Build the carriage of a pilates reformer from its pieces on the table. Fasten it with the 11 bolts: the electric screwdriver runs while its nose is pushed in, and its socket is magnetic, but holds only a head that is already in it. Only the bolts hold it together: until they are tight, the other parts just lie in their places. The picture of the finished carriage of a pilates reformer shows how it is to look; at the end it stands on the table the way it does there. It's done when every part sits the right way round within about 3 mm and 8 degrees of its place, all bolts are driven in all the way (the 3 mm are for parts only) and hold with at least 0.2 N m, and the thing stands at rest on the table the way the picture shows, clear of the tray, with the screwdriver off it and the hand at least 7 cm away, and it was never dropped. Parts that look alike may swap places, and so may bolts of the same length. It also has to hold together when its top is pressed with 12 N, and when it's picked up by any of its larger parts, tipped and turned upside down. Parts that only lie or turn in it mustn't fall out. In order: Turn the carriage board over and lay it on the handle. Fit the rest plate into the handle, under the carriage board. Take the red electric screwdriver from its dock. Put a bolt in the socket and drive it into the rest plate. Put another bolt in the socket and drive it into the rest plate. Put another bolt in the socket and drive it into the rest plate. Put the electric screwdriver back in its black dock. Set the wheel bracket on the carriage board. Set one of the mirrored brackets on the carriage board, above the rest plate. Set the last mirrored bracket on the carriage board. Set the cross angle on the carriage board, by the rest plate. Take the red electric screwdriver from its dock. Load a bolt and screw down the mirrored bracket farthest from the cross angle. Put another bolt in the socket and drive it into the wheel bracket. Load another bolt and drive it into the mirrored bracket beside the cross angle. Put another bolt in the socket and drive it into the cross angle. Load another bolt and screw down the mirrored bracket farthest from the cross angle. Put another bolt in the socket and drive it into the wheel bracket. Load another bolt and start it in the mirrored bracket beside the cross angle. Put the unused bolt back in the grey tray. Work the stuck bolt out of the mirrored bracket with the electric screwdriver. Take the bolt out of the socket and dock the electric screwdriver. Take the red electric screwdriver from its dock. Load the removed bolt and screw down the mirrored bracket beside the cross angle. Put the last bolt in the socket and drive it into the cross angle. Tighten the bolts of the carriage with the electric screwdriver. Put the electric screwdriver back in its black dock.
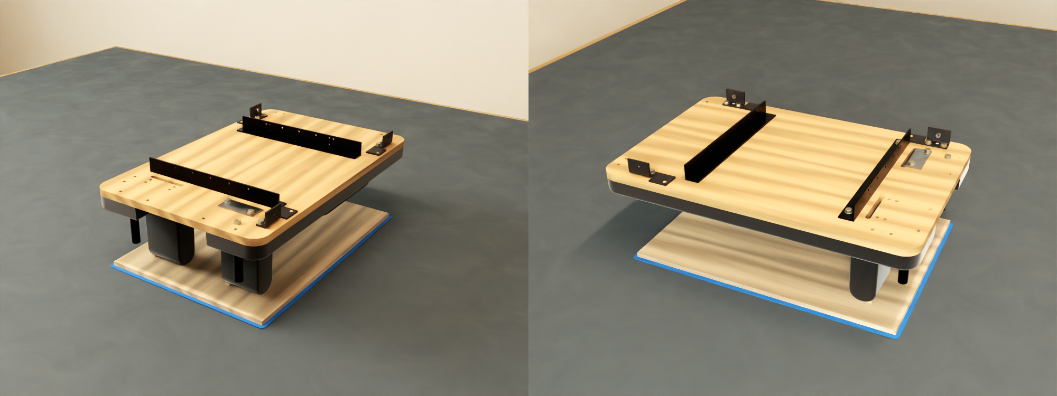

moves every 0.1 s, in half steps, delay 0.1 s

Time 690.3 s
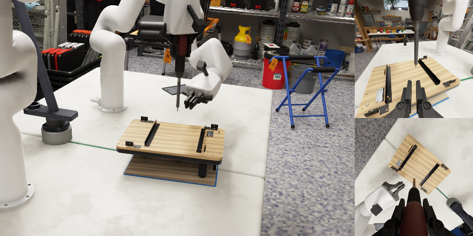C524 R501566517502600500418501442034e413514457 L517612537456532416412499547008e476524630

R449518529500438500500 L529518595540490479500
R442518534500428500500 L528522601548488477500e408448431
R437518533500422500500 L527522603552488477500
R440518533500424500500 L530522605551488479500
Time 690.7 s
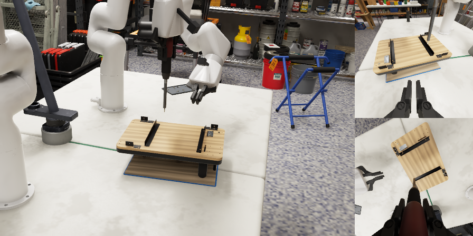C524 R489570523501600501459501409034e403512460 L523616559470565430407499538008e457514617

R445518531500432500500 L534524609551486479500
R453522526499442502500 L534522607553488480500
R465524517499458502500 L532520606555486481500e453498445
R479524509500474500500 L530518605553484484500
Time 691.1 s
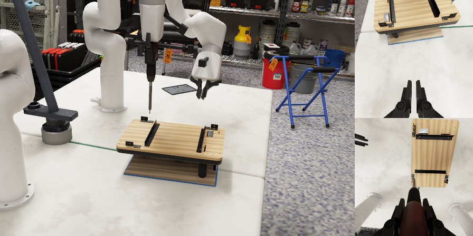C524 R480575527500600500494500400034e396512461 L529620579485587453404499529008e446512604

R489522503500486500500 L524520603551476488500
R496518500 L515522598544466491500
R499510497 L501522588535454495500e475506463
L492518583526440499500
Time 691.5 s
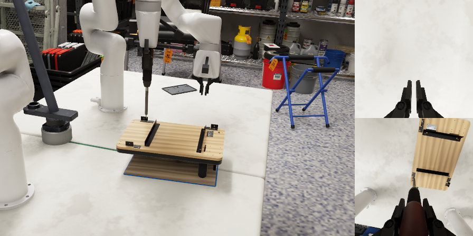C524 R479579527500600500500500400034e395512462 L531625602499599483400498500008e441513596

L482516577518428501500
L476512574515422502500
L473512572512422502500e488512461
L472510574511422504500
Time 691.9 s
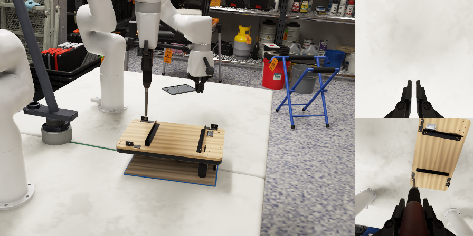C524 R479579527500600500500500400034e395512462 L526627617503600494416499446008e438515588

L471512575509420508500
L472512569508422509500
L471512571508422509500e527504490
L473510572506422510500
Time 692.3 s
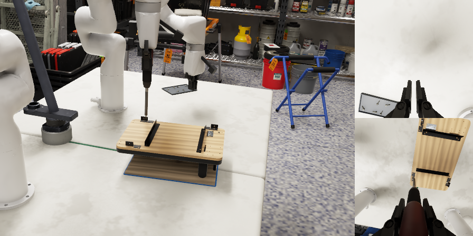C524 R479579527500600501500501400034e395512462 L519630632498600500460499409008e442517583

L474512575505420512500
L475514573503422511500
L472514574503420511500
L468512572500422512500
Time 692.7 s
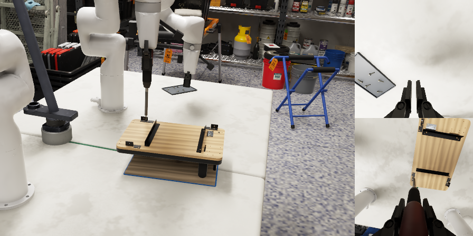C524 R479579527500600501500501400034e395512462 L514632646491600498510499401008e452516588

L474508570499424511500
L472510569496422511500
L477514565495426509500
L482520556496438507500
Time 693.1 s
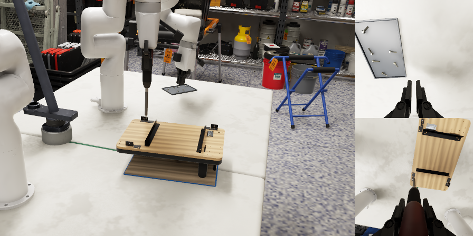C524 R479579527500600501500501400034e395512462 L508635660486598488561499421008e460516599

L486524545497454505500
L489528531498468503500
L493528517500482500500
L495524509
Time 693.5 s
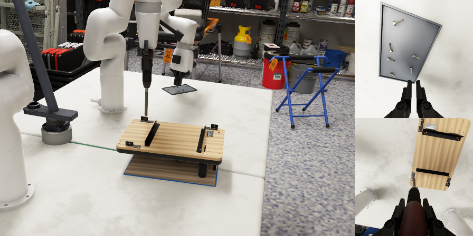C524 R479579527500600501500501400034e395512462 L506641667487598483580500440008e468518605

L498514503
L500506500500500500500
L500502500
hold
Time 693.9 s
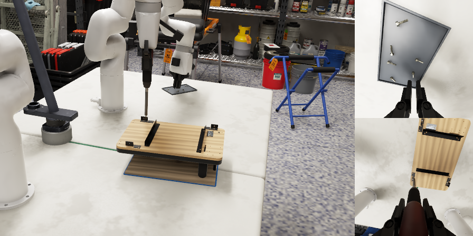C524 R479579527500600500500500400034e395512462 L505643667487598483580500440008e470519605

hold
hold
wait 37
R501500503
R501502503
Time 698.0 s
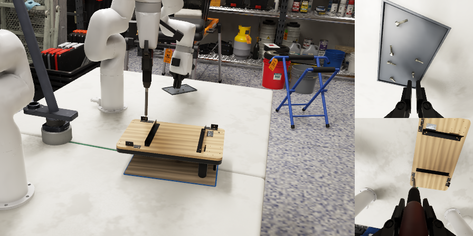C524 R479579527500600500500500400034e395512462 L505643667487598483580500440008e470519605

R501504503
R499506502
R499508502
R499508502
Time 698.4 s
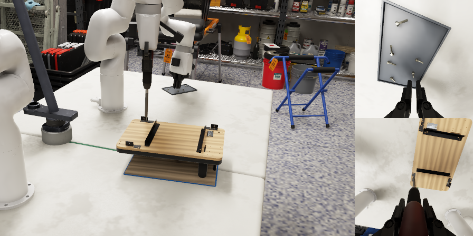C524 R479581528500600501500501400034e395512462 L505643667487598483580500440008e470519605

R500508500
R501508498
R500508500
R500508500
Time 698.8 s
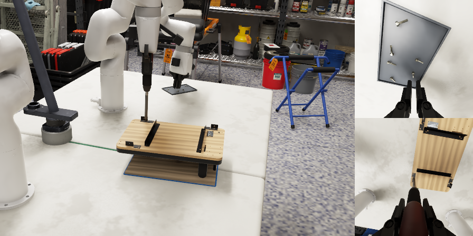C524 R479583528500600500500500400034e396512462 L505643667487598483580500440008e470519605

R500506500
R500504500
R500498500
hold
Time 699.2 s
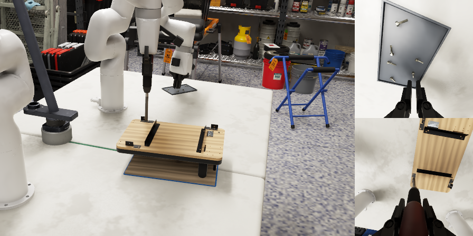C524 R479583528500600500500500400034e396512461 L505643667487598483580500440008e470519605

hold
hold
hold
hold
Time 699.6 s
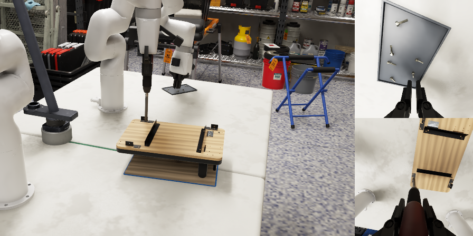C524 R479583528500600500500500400034e396512461 L505643667487598483580500440008e470519605

hold
hold
hold
hold
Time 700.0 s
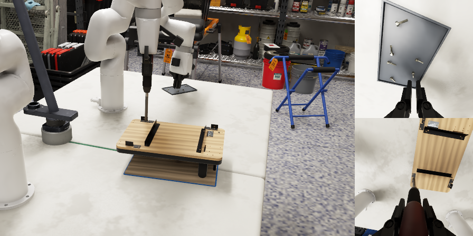C524 R479583528500600500500500400034e396512462 L505643667487598483580500440008e470519605

hold
hold
hold
hold
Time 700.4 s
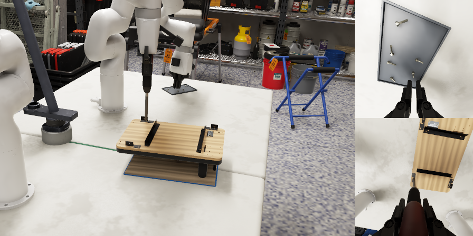C524 R479583528500600500500500400034e396512462 L505643667487598483580500440008e470519605

hold
hold
hold
hold
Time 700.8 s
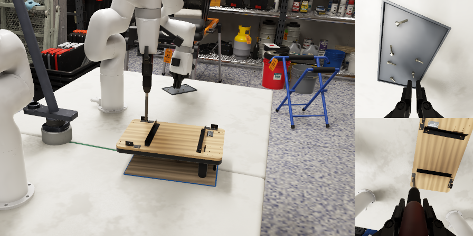C524 R479583528500600500500500400034e396512462 L505643667487598483580500440008e470519605

hold
hold
hold
hold
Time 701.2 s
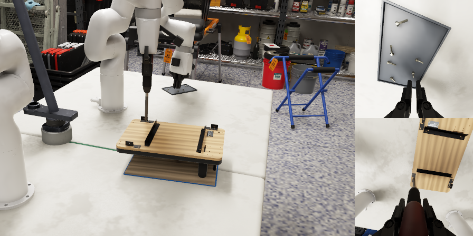C524 R479583528500600501500501400034e396512462 L505643667487598483580500440008e470519605

hold
hold
hold
hold
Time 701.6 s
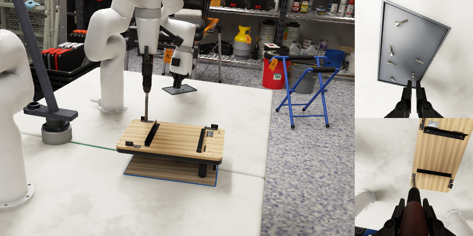C524 R479583528500600500500500400034e396512462 L505643667487598483580500440008e470519605

hold
hold
hold
hold
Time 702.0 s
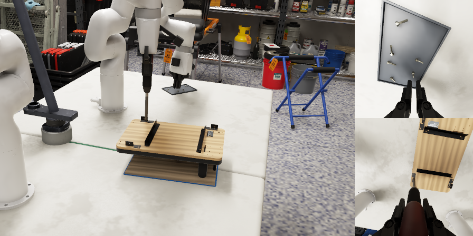C524 R479583528500600500500500400034e396512462 L505643667487598483580500440008e470519605

hold
hold
hold
hold
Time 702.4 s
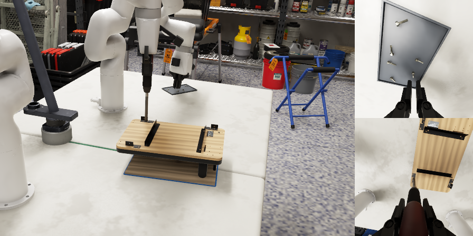C524 R479583528500600500500500400034e396512462 L505643667487598483580500440008e470519605

hold
hold
hold
hold
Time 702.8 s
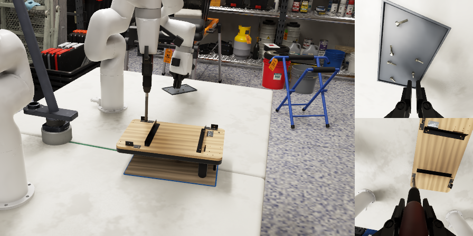C524 R479583528500600500500500400034e396512462 L505643667487598483580500440008e470519605

hold
hold
hold
hold
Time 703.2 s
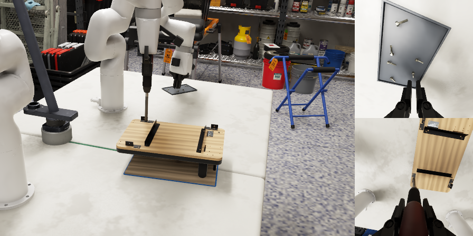C524 R479583528500600500500500400034e396512462 L505643667487598483580500440008e470519605

hold
hold
hold
hold
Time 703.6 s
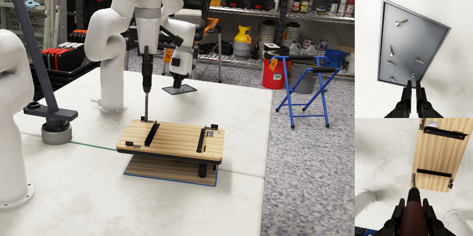C524 R479583528500600500500500400034e396512462 L505643667487598483580500440008e470519605

hold
hold
hold
hold
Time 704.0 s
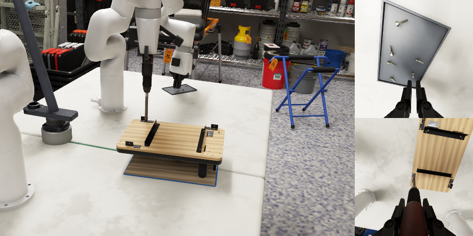C524 R479583528500600500500500400034e396512462 L505643667487598483580500440008e470519605

hold
hold
hold
hold
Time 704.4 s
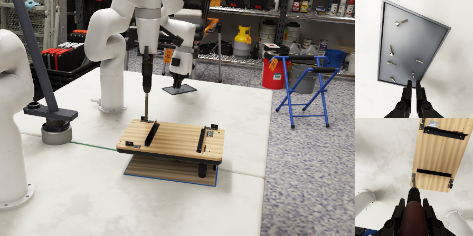C524 R479583528500600500500500400034e396512462 L505643667487598483580500440008e470519605

hold
hold
hold
hold
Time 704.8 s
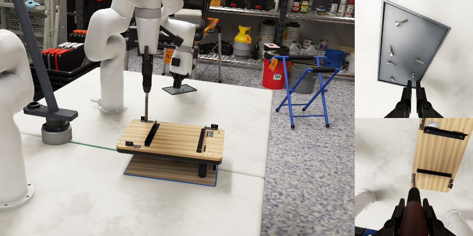C524 R479583528500600500500500400034e396512462 L505643667487598483580500440008e470519605

hold
hold
hold
hold
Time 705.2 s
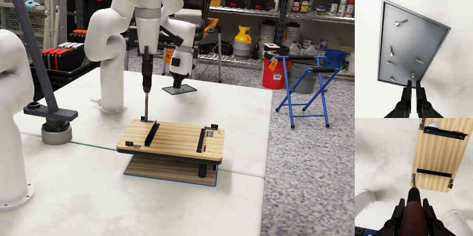C524 R479583528500600500500500400034e396512462 L505643667487598483580500440008e470519605

hold
hold
hold
hold
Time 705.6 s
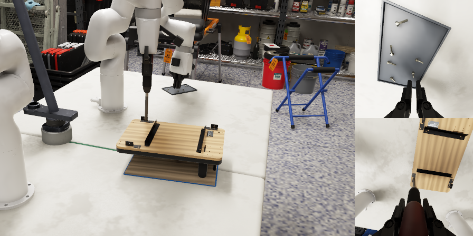C524 R479583528500600500500500400034e396512462 L505643667487598483580500440008e470519605

hold
hold
hold
hold
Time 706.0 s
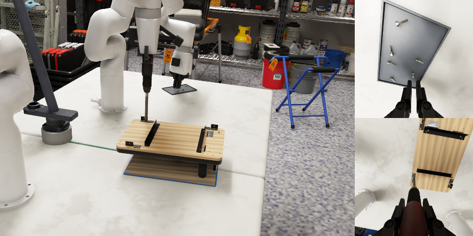C524 R479583528500600500500500400034e396512462 L505643667487598483580500440008e470519605

hold
hold
hold
hold
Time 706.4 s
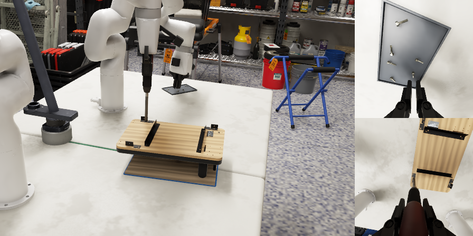C524 R479583528500600500500500400034e396512462 L505643667487598483580500440008e470519605

hold
hold
hold
hold
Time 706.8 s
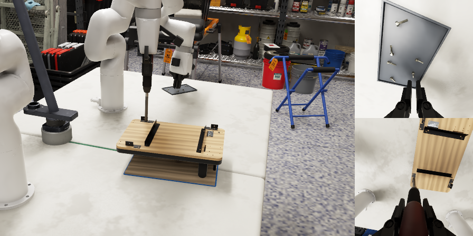C524 R479583528500600500500500400034e396512462 L505643667487598483580500440008e470519605

hold
hold
hold
hold
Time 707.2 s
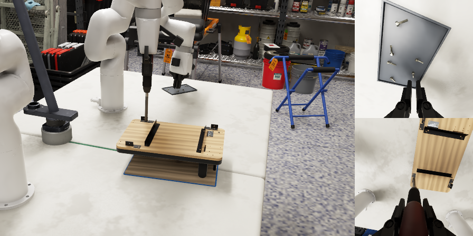C524 R479583528500600500500500400034e396512462 L505643667487598483580500440008e470519605

hold
hold
hold
R500500500 L500504500
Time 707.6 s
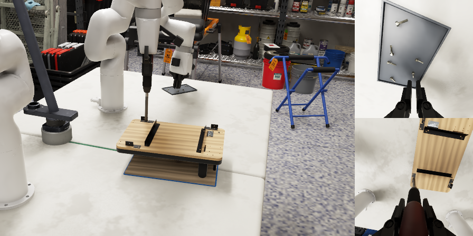C524 R479583528500600500500500400034e396512462 L505643667487598483580500440008e470519605

R500502500 L498508499500498500500
R500504500 L498512499500496500500
R500506500 L498516499500494500500
L498520499
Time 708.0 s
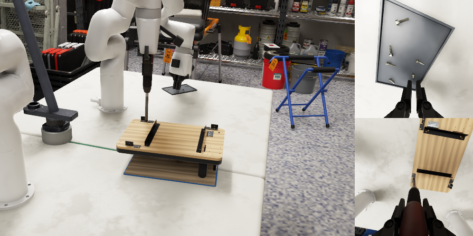C524 R479583528500600500500500400034e396512461 L505645667488598482582500442008e472520605

R498508499 L498518499500498500500
R498510499 L498512499
R499512502 L500508500
L500506500
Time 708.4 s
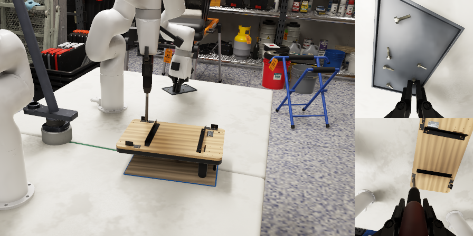C524 R479584528500600500500500400034e396512461 L505647667488598482582500443008e474521606

R498510499
hold
L498506499500500500495
hold
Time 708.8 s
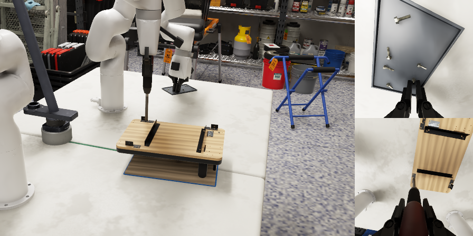C524 R479584528500600501500501400034e396512461 L505647667488598482582500443008e474521606

hold
hold
hold
hold
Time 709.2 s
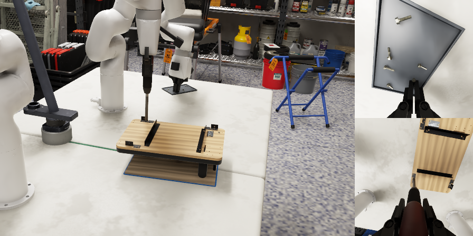C524 R479584528500600501500501400034e396512461 L505647667488598483582500443002e474521606

hold
hold
hold
hold
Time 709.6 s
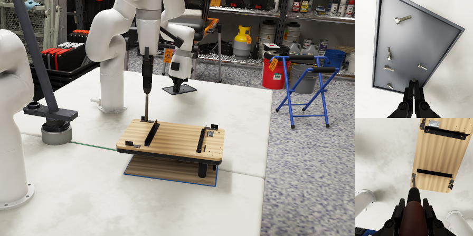C524 R479584528500600501500501400034e396512461 L505647667488598483582500443002e474521606

L499504497
R498510499 L499500497
L499492497
L500482500
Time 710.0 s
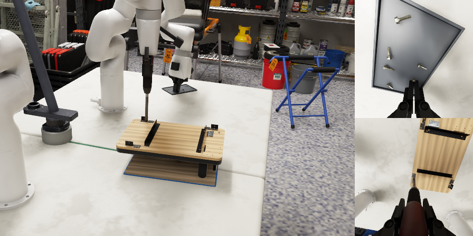C524 R479584528500600501500501400034e396512461 L505647667488598482582500443002e473520606

R499510497 L501476503
L500478500
L498484499
hold
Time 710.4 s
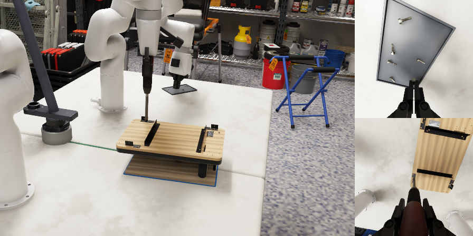C524 R479584528500600501500501400034e396512461 L505643667488598482582500443002e469518606

hold
hold
hold
hold
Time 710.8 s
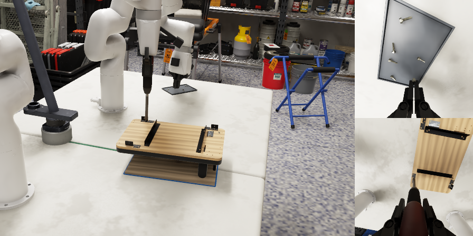C524 R479584528500600501500501400034e396512461 L505642667488598482582500443002e469518606

hold
hold
hold
hold
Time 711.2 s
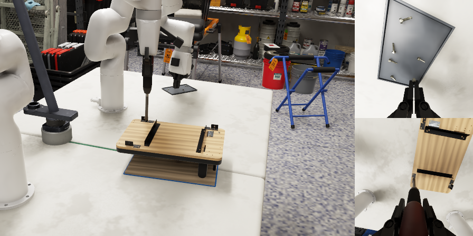C524 R479584528500600501500501400034e396512461 L505642667488598482582500443002e469518606

hold
hold
hold
hold
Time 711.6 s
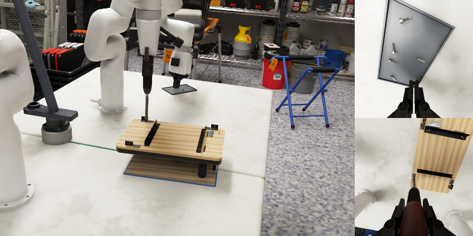C524 R479584528500600501500501400034e396512461 L505642667488598482582500443002e469518606

hold
hold
hold
hold
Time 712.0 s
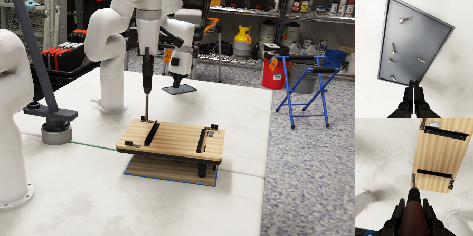C524 R479584528501600501500501400034e396512461 L505642667488598482582500443002e469518606

R498512499500500500500
hold
hold
hold
